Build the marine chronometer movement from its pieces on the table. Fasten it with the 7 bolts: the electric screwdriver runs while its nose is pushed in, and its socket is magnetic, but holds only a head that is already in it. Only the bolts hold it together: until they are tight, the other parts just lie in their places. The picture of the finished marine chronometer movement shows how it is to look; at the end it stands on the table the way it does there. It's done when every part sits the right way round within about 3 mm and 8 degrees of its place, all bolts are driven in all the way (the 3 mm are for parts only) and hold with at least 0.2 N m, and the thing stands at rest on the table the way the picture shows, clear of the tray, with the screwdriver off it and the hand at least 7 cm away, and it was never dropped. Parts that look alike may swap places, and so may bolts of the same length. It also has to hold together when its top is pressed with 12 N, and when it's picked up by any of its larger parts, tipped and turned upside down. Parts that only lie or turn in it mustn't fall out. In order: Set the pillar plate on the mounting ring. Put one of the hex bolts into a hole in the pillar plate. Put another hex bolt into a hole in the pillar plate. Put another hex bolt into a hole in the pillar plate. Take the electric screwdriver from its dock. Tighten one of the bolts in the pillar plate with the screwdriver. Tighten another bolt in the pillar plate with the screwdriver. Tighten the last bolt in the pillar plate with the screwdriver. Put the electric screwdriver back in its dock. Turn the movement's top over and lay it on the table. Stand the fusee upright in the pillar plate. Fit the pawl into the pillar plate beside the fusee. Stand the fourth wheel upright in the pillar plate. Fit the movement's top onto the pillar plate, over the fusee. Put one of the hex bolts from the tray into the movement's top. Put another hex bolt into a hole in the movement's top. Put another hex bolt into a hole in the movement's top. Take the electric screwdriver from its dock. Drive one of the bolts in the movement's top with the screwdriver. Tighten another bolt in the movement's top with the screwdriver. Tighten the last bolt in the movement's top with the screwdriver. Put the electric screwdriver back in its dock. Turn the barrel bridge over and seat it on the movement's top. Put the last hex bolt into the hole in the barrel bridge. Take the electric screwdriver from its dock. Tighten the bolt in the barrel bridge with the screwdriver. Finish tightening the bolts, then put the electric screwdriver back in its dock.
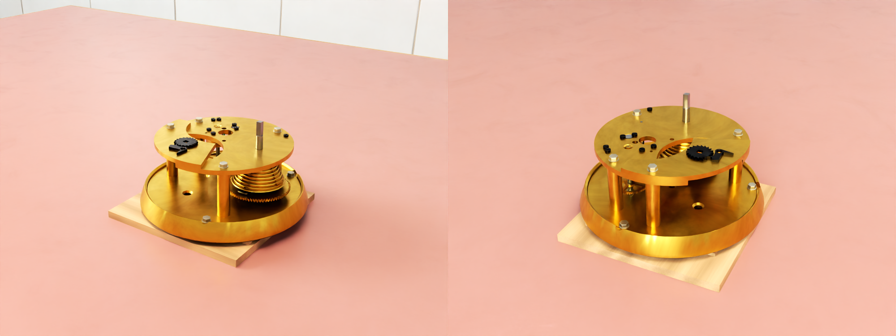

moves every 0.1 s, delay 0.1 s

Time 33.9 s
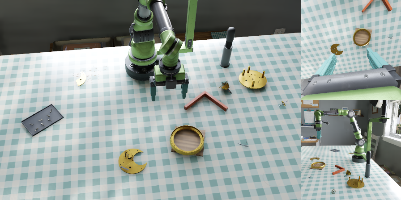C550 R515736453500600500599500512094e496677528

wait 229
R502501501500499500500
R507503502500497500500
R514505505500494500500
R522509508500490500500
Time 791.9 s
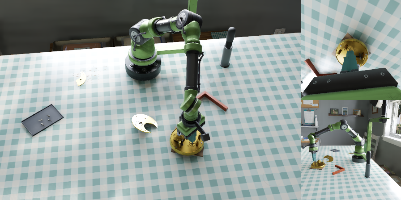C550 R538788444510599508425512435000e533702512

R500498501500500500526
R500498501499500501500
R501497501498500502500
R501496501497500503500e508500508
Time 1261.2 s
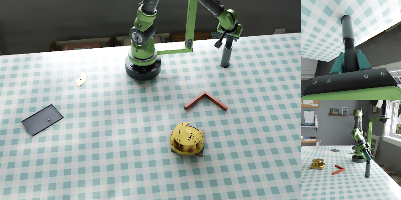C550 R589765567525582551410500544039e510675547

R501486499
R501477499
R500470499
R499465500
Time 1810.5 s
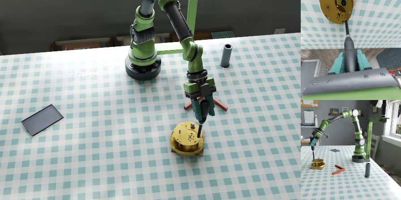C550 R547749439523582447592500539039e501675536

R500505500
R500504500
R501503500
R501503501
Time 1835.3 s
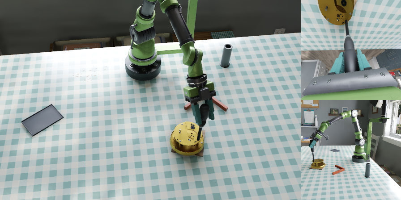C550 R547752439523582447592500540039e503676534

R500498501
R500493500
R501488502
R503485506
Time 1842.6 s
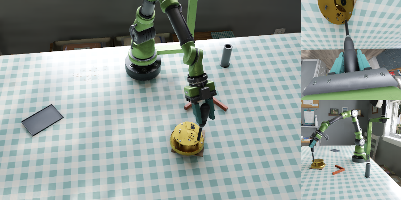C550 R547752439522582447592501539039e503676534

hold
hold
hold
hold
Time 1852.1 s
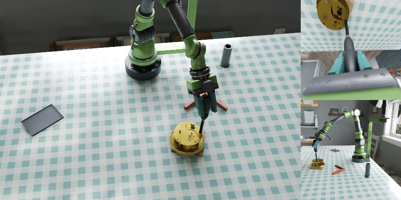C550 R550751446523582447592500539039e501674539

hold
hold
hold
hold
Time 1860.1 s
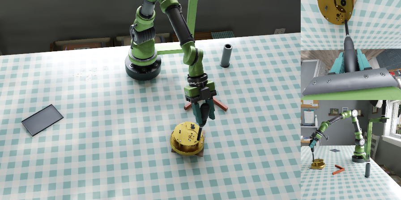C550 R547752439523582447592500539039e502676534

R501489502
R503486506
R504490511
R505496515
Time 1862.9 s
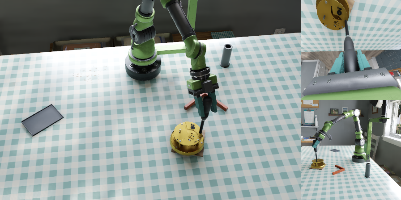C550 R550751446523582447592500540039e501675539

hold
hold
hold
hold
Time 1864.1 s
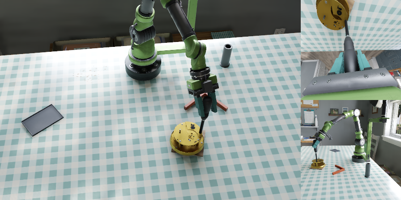C550 R550751446523582447592500540039e501675539

hold
hold
hold
hold
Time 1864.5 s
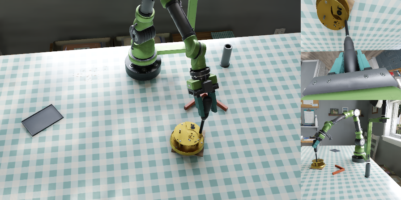C550 R550751446523582447592500540039e501675539

hold
hold
hold
hold
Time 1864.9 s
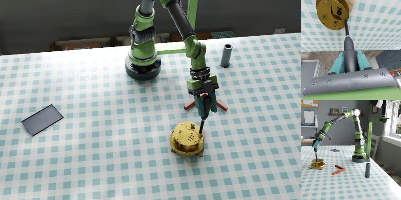C550 R550751446523582447592500540039e501675539

hold
hold
hold
R500503500
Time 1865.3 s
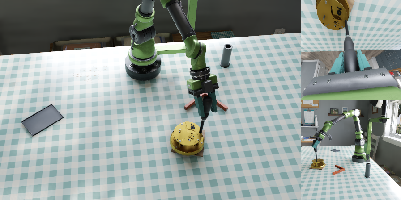C550 R550751446523582447592500540039e501675539

R500500501
R500496500
R500493499
R498489495
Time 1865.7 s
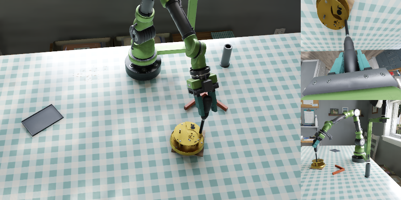C550 R550751446523582447592500539039e501674540

R496488489
R495494485
R495500484
R496504488
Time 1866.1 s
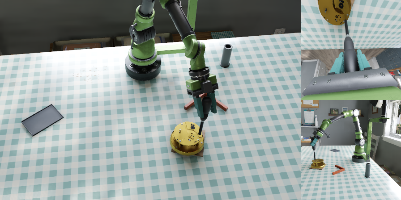C550 R548748440523582447592500539039e502675536

R497507494
R499507498
R501506500
R501504500
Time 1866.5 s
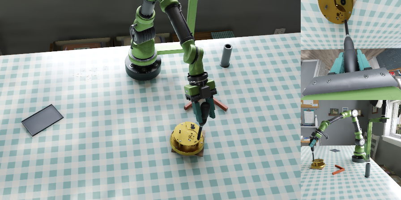C550 R548751439523582447592500539039e502676534

R500503500
R500503501
R500504501
R500506501
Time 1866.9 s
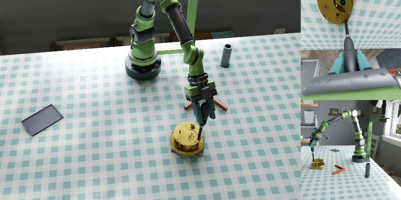C550 R548751439523582447592500539039e502676534

R499507500
hold
R499506501
R501506501
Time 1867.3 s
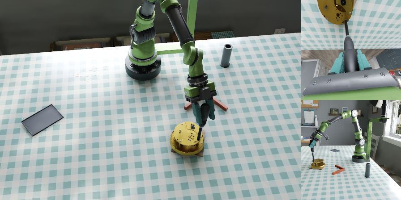C550 R547752439523582447592500539039e503676534

hold
hold
hold
hold
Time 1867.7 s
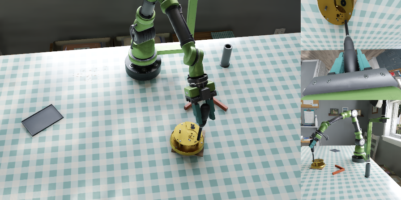C550 R548752439522582447592500540039e503676534

hold
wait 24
R500502500
R500499500
R500495500
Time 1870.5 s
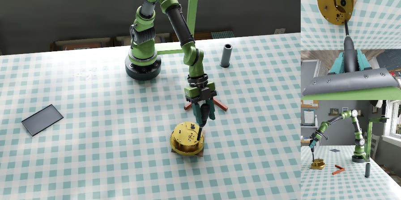C550 R548752439522582447592500540039e503676534

R500490501
R501486504
R503487509
R506494514
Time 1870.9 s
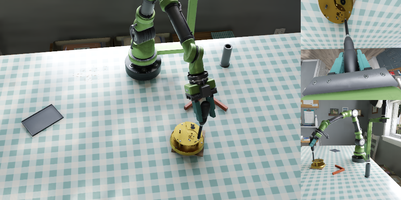C550 R548749439523582447592500539039e502676536

R507499517
R505504514
R502506507
R500507503
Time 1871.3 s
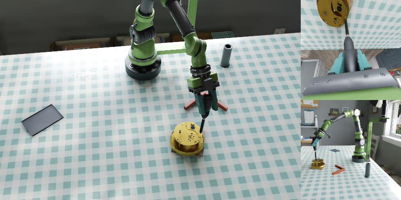C550 R550748445523582447592500539039e501674540

R500505501
R500504501
R500503501
R500503500
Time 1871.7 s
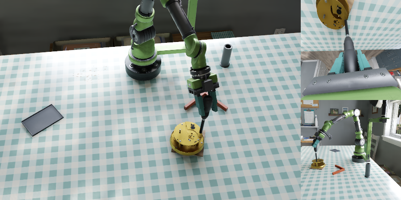C550 R550750446523582447592500539039e501674539

R500505500
R500506500
R500506500
hold
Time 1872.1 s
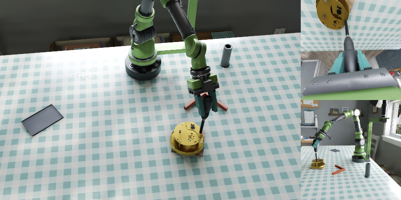C550 R550751446523582447592500540039e501674539

R500505501
hold
hold
R500504500
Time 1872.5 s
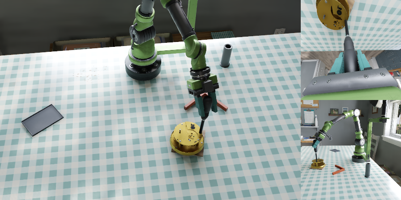C550 R550751446523582447591501540039e501675539

hold
hold
hold
hold
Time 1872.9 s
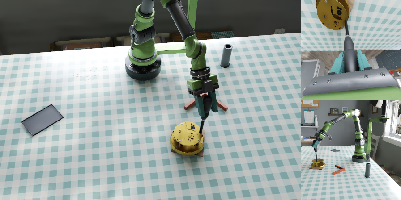C550 R550751446523582447592501540039e501675539

hold
hold
hold
hold
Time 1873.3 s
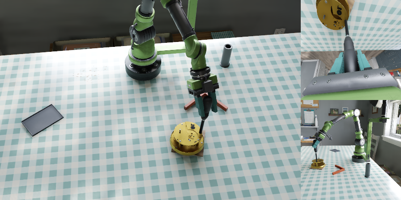C550 R550751446522582447592501540039e501675539

hold
hold
hold
hold
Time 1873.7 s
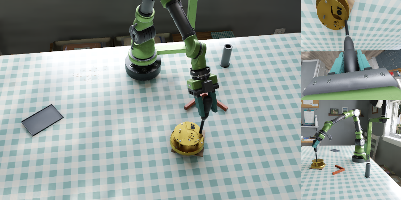C550 R550751446522582447592501540039e501675539

hold
hold
hold
hold
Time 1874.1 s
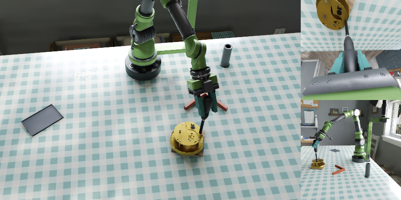C550 R550751446522582447592501540039e501675539

hold
hold
hold
hold
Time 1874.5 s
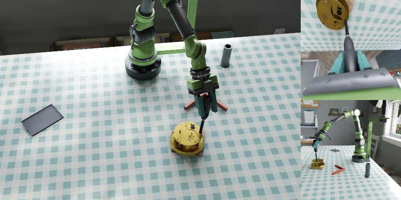C550 R550751446522582447592501540039e501675539

hold
hold
hold
hold
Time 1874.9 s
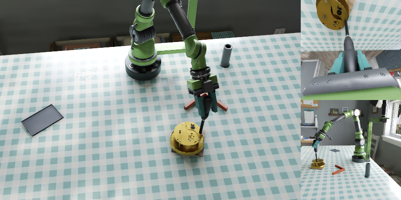C550 R550751446522582447592501540039e501675539

hold
hold
hold
hold
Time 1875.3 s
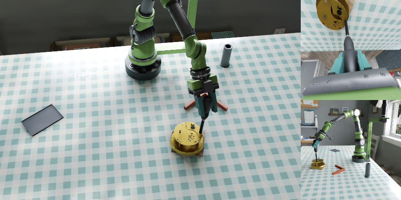C550 R550751446522582447592501540039e501675539

hold
hold
R500502500
R500499500
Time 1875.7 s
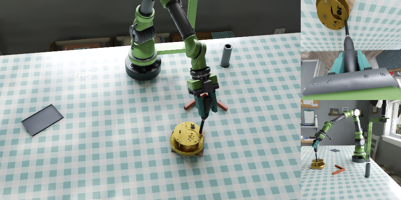C550 R550751446522582447592501540039e501675539

R500494500
R499490499
R497487493
R495491487
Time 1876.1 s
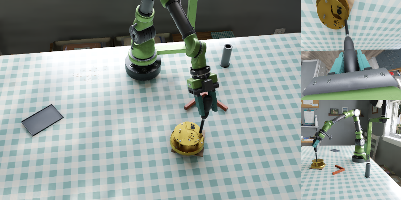C550 R550748446523582447592500539039e501674539

R495497484
R495502485
R497506490
R499508495
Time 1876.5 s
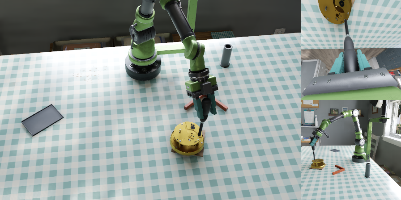C550 R548748440523582447592500539039e502675536

R500507499
R500505500
R500503500
R500502500
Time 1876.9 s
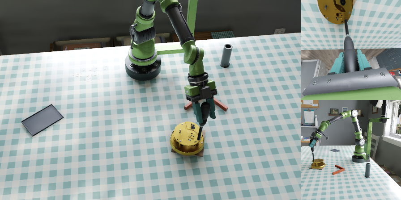C550 R548751439523582447592500539039e502676534

R500503500
R500504500
R499506500
R499506501
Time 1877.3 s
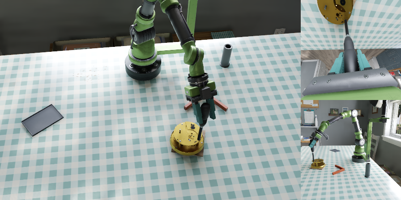C550 R548751439523582447592500539039e503676534

R499506501
R499506501
hold
hold
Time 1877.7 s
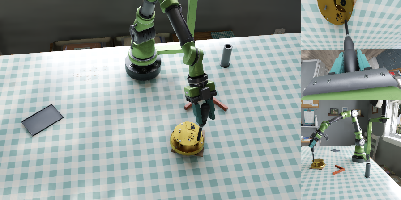C550 R548752439523582447592500540039e503676534

hold
hold
R500504500
hold
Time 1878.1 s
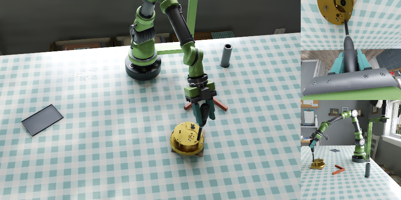C550 R548752439523582447592500540039e503676534

hold
hold
hold
hold
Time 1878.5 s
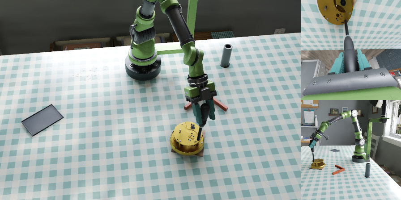C550 R548752439523582447592500540039e503676534

hold
hold
hold
hold
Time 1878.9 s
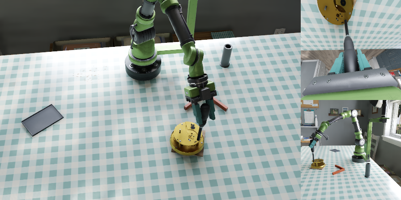C550 R548752439523582447592500540039e503676534

hold
hold
hold
hold
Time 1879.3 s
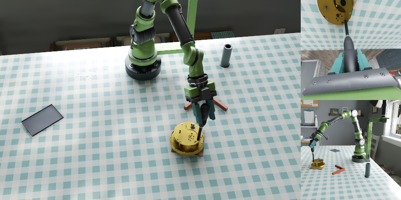C550 R548752439523582447592500540039e503676534

hold
hold
hold
hold
